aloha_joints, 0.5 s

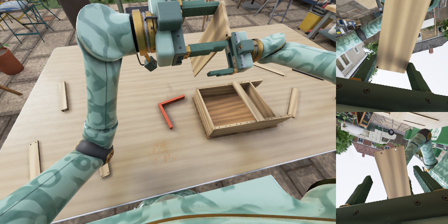R joints 87 70 -81 98 -24 73 32, 506 -207 239, -1 100 0, -87 -1 -50, 90. L joints 57 -11 -29 112 -136 81 108, 440 -159 351, -1 -100 0, 87 -1 50, 66. Torso joints 200. Base. Head -12 57. Camera 198 -15 459, 53 -11 -84, -21 -98 0
[0.992, -0.197, -0.512, 1.961, -2.370, 1.414, 1.893, 0.60, 1.510, 1.217, -1.409, 1.711, -0.420, 1.275, 0.557, 0.81, 0.200, 0.000, 0.000, 0.000, -0.209, 0.993]

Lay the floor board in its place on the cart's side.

[0.992, -0.197, -0.512, 1.961, -2.372, 1.415, 1.891, 0.51, 1.505, 1.212, -1.408, 1.722, -0.415, 1.253, 0.562, 0.81, 0.200, 0.000, 0.000, 0.000, -0.209, 0.993]
